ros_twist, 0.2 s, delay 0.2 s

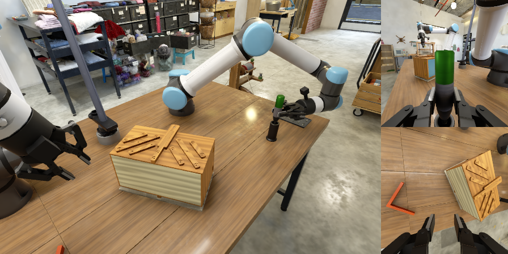R 433 -246 295, -2 38 -93, 0 93 38, 37. L 568 521 141, -49 -87 0, -87 49 0, 31. Camera 854 -306 619, -58 58 -57, 72 69 -3

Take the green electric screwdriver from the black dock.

right_twist: {linear: {x: 0.015, y: 0.198, z: 0.008}, angular: {x: -0.18, y: 0.11, z: 0.02}}
right_gripper: {position: 0.038}
left_twist: {linear: {x: -0.015, y: -0.037, z: 0.160}, angular: {x: 0.11, y: -0.05, z: 0.02}}
left_gripper: {position: 0.021}
